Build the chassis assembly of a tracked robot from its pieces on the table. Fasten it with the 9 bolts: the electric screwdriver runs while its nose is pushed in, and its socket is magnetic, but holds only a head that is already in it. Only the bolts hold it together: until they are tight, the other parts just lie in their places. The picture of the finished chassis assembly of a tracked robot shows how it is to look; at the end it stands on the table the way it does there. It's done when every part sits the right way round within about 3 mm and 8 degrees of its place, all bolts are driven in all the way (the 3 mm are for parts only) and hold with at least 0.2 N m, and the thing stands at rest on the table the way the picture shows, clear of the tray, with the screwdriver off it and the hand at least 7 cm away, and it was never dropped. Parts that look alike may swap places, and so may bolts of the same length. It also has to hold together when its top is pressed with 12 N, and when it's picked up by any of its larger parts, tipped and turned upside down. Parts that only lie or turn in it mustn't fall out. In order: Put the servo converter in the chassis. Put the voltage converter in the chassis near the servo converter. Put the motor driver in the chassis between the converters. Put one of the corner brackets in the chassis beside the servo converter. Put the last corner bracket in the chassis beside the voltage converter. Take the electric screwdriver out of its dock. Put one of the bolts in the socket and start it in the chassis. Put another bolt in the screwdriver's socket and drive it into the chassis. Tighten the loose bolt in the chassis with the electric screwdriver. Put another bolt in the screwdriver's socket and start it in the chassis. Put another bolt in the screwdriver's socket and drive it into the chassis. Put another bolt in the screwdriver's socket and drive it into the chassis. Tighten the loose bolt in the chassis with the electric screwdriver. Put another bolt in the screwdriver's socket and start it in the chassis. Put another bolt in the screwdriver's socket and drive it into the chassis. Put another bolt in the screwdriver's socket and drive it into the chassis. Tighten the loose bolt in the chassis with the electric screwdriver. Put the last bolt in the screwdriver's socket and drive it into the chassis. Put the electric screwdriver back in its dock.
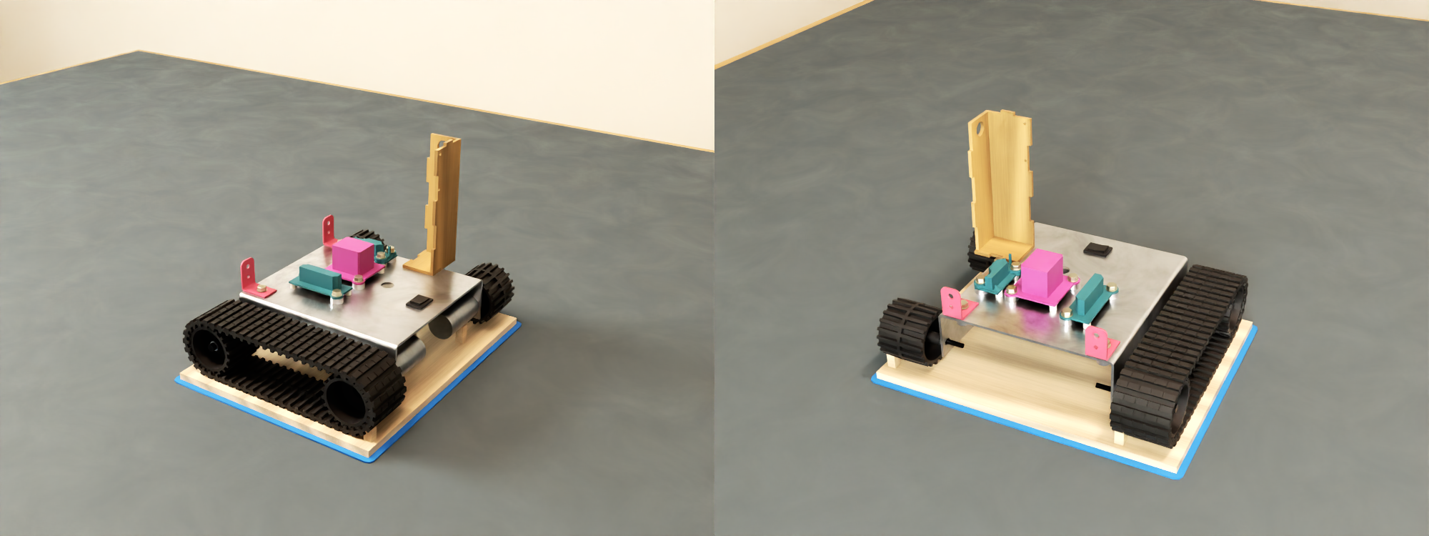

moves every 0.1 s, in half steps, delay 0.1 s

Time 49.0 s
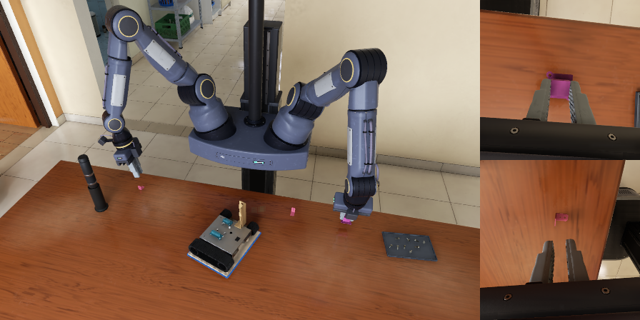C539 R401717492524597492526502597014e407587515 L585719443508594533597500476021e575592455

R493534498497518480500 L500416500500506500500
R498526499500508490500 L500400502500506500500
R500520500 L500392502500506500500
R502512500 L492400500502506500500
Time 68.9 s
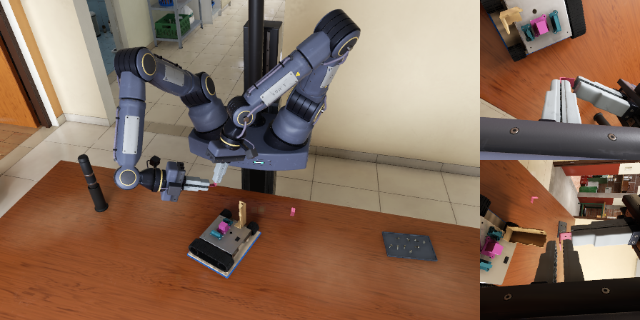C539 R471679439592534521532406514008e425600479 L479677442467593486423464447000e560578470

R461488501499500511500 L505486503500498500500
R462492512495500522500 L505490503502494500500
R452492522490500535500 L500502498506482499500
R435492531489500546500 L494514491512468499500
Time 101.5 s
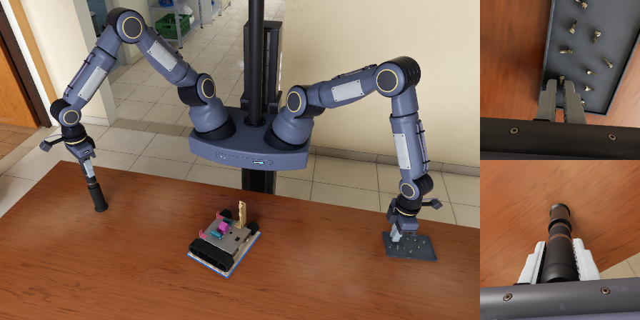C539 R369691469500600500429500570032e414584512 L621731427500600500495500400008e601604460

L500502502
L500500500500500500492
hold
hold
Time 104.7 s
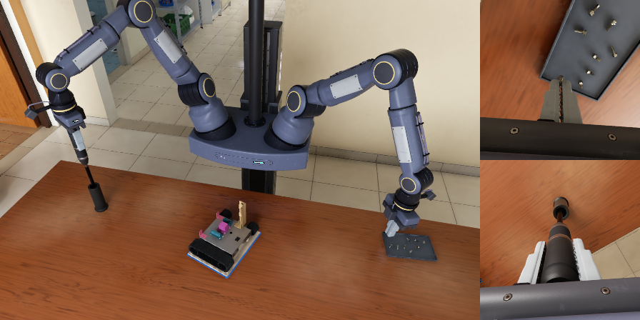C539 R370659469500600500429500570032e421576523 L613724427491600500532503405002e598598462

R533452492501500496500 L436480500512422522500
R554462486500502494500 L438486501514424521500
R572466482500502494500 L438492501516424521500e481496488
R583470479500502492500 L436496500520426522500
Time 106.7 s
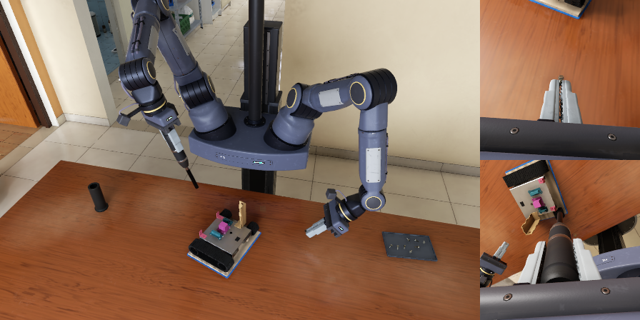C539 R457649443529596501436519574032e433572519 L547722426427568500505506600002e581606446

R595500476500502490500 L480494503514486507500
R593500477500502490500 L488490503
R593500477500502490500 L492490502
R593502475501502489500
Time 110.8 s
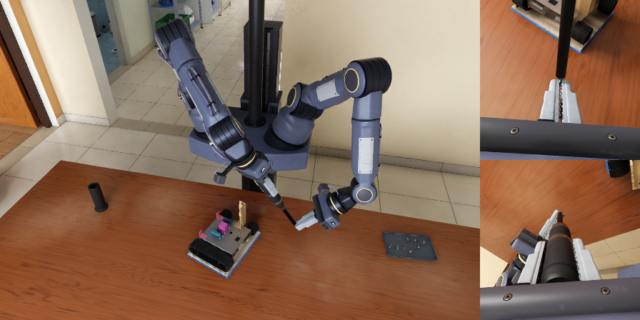C539 R518674426550586501445532577032e454585485 L540712426425566499499500600002e578599450

R499496502496494499500
R499498502490484500500 L499496502
R499498502484470500500 L499496502
R497498503477458500500
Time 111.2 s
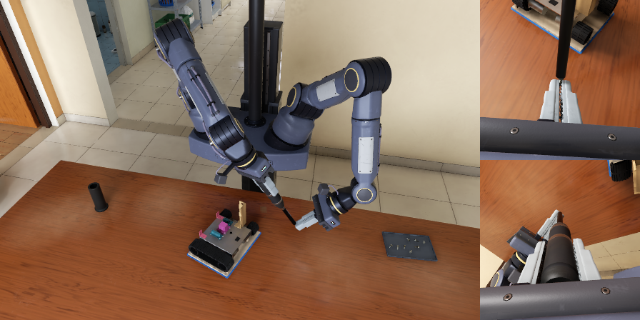C539 R518674426550586501436536568032e453586484 L540712426425567499499500600002e578599450

R497498503473452499500 L497496503
R499498502469448500500
R499498502467446500500
R499498502467446500500 L498498500
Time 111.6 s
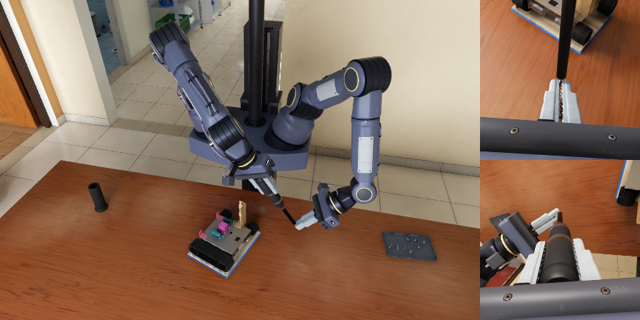C539 R518674426550587501418547532032e449587483 L540712426425566499499500600002e578599450

R499498502469446500500
R499498502469446500500 L499498502
R499498502471448499500
R499498502473454499500 L499496502
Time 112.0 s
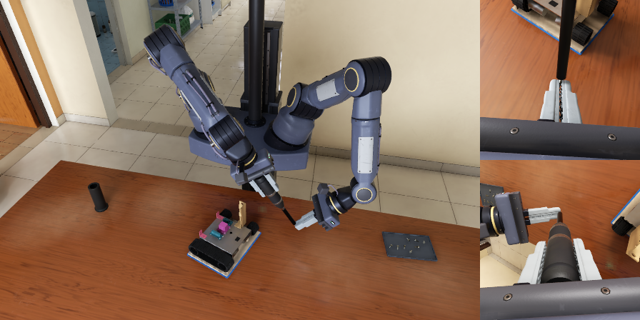C539 R518674426550587501414550488032e446589482 L540712426425566499499500600001e578599450

R499496502477462498500
R499496502483472498500
R499496502489484499500
R499496502496494499500
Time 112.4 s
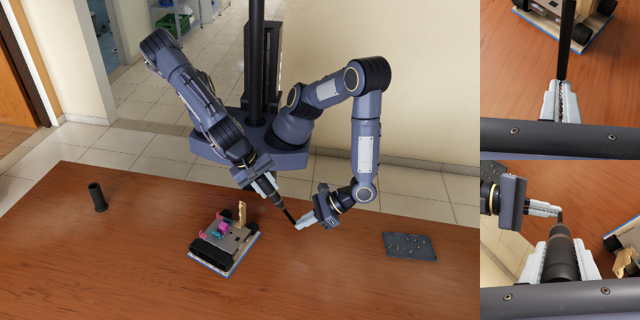C539 R518674426550587501419547464032e444590481 L540712426425566499499500600002e578599450

hold
hold
L499498502
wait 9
L499500502500500500515
L499500502500500500508
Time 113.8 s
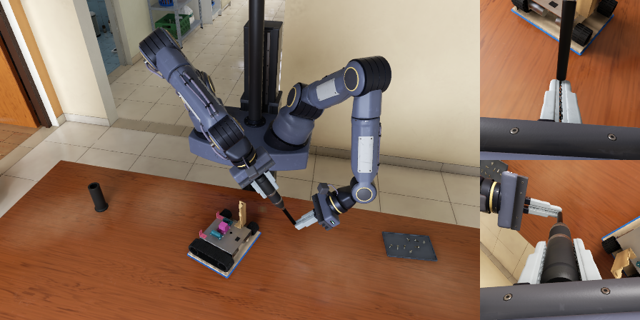C539 R518674426550587501419547464032e444590481 L540712426425566499499500600001e578599450

hold
hold
R499498502
hold
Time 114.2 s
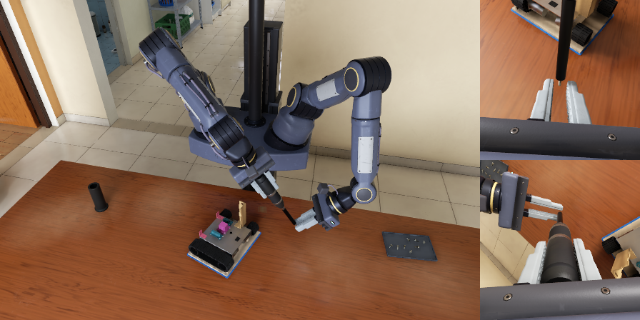C539 R518674426550587501419547464032e444590481 L540712426425566499499500600009e578599450

R497494503 L500496502
R492484502 L505492503
R488476503 L509490502500500498500
R484472504500500500500 L513490501498502499500
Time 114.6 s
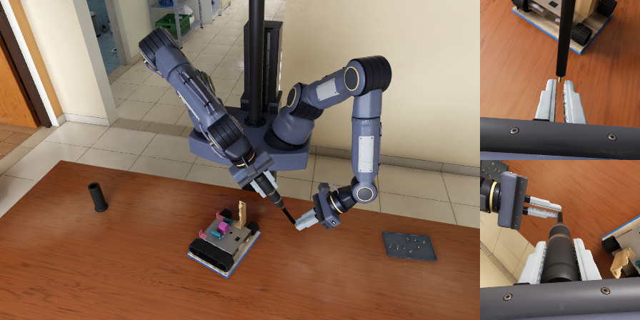C539 R517672426550587501419547464032e443590482 L541711426425567499499500600009e578598451

R483470504500502502500 L521492501493506496500
R476464504503506505500 L537498499485514491500
R472454503504510509500 L553506497477522483500
R462438503508516515500 L572514492467534475500
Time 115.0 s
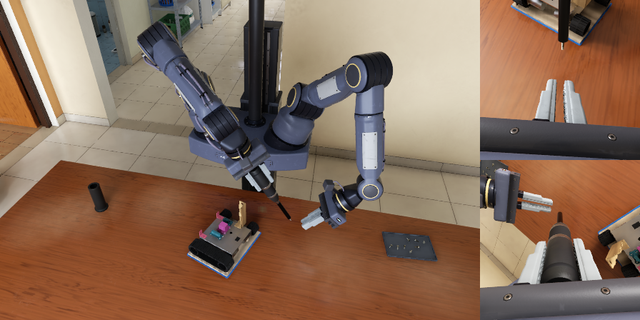C539 R512665426547589501416544468032e442586486 L548711425430571499509510599009e579596453

R454432505508518516500 L586516491464544472500
R445434503509522518500 L600518489461550468500e507500502
R439446505509522520500 L604518488463554468500
R433460504507524521500 L606520486465556466500
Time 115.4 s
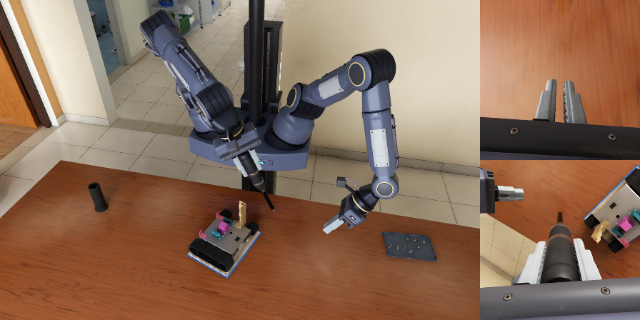C539 R502653426534594501407534484032e444581493 L568715423446584500545529584009e581596454

R431476505507524519500 L602520487469558467500
R429492505505524519500 L600518489471560466500
R429508505505524521500 L604518488475562467500
R437524505505524519500 L602518489479562466500
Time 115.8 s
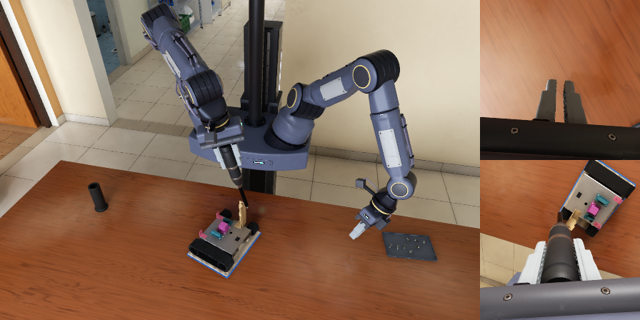C539 R488651427520598500402520502032e443578497 L590719420467594500582528550009e584598454

R446540505505522519500 L600518489484562467500
R452554506503522520500 L600516489486564468500
R458560506502522518500 L598516490490562469500
R466552504500520515500 L584514491493552473500
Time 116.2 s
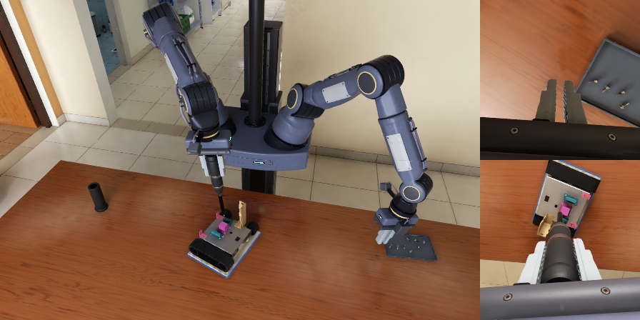C539 R478662428507600501402506518032e445578496 L611723417489599500599511506009e588601452

R474542504499514511500 L561512495497540478500
R484538504500508508500 L536514497499526486500
R490536502501504504500 L520516497498514492500
R495530503 L506518500
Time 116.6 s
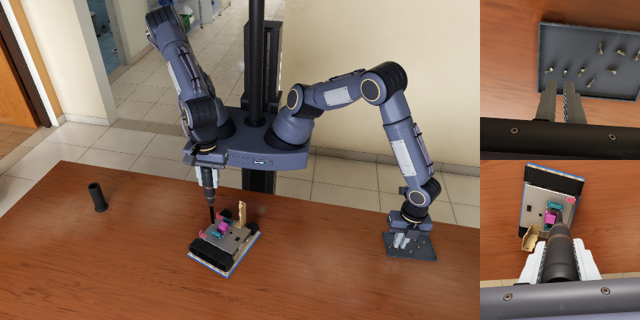C539 R474671428500600500403500525032e447580494 L620726416499600500599501485009e589605451

R497520503 L501512504500500498500
L499506502
hold
hold
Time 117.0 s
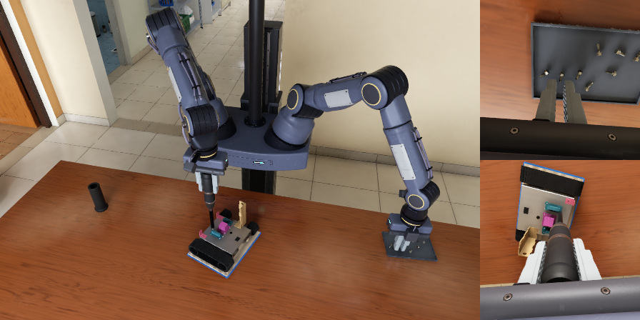C539 R474674428501600500403500525032e447580493 L620728416500600500599500484009e590606450

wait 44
L499498502
R497498503 L499502502
R497500503 L499508504
R497502503 L499510502
R499504504 L500508502
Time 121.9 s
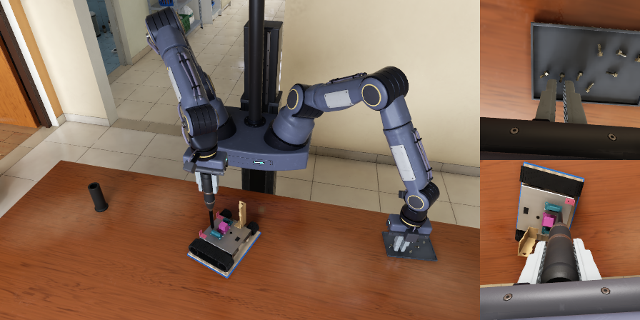C539 R474674428501600500403501525032e447580493 L620730416500600500599500485009e590607449

L500504500e494508491
R499500502 L499502502
L496500501
R499500502 L499500502500498500491
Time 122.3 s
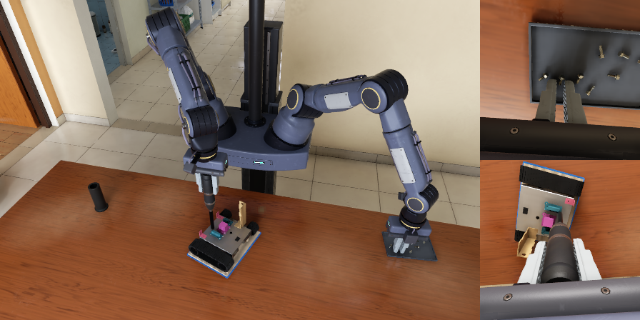C539 R474675428501600500403500525032e447580492 L620731416500600500599500484009e589608448

R499502504
R499504504
hold
hold
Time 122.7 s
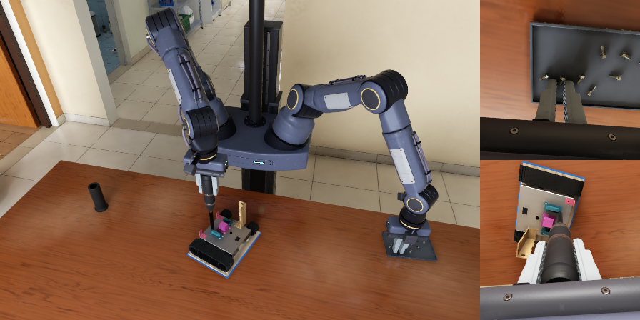C539 R474676428500600500403500525032e447581492 L620731416500600500599500485008e589608448

hold
hold
hold
hold
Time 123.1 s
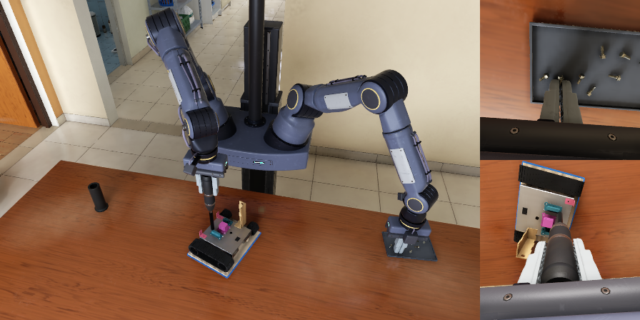C539 R474676428501600500403500525032e447581492 L620731416500600500599500485002e589608448

hold
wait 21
R499500502
hold
R499500502
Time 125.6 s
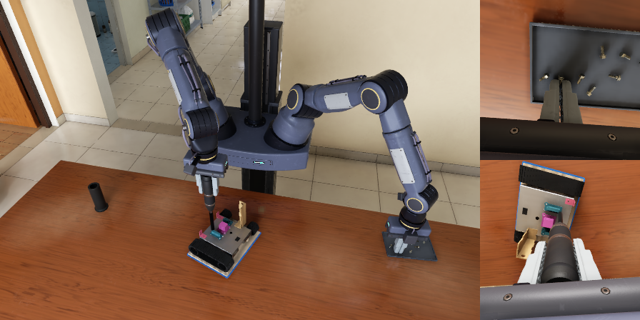C539 R474676428501600500403500525032e447581492 L620731416500600500599500485002e589608448

R499500502
hold
R499500502
hold
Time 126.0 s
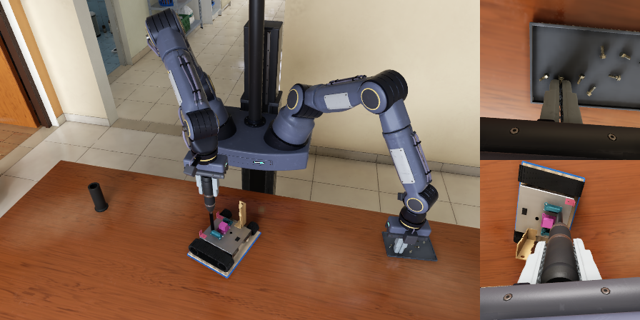C539 R474677428501600500403500525032e447581492 L620731416500600500599500485002e589608448

hold
hold
R500498502
hold
hold
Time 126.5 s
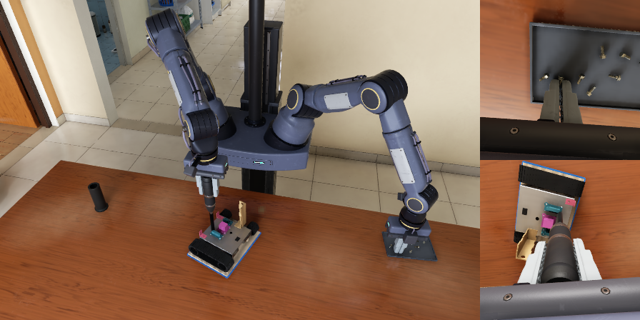C539 R474677428500600500403500525032e447581492 L620731416500600500599500485002e589608448

R499498502
hold
R499500502
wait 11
R499502502 L500496502
R499504502 L500490502
R497506503 L500482502
R497508503 L494476501500498500500
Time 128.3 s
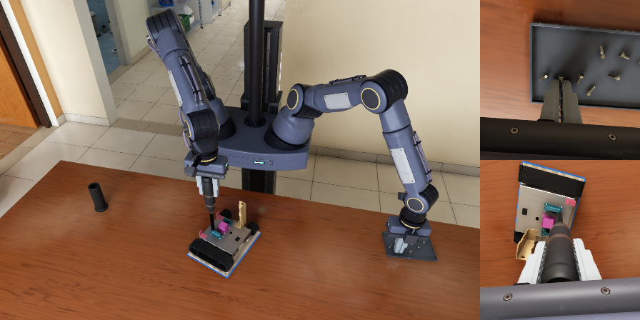C539 R474677428500600500403500525032e447581491 L620730416500600500599500485002e589607449

R499508502 L488476503501494504500
L472476505500482510500
R499506502 L454476507502468516500
L431472511503454522500
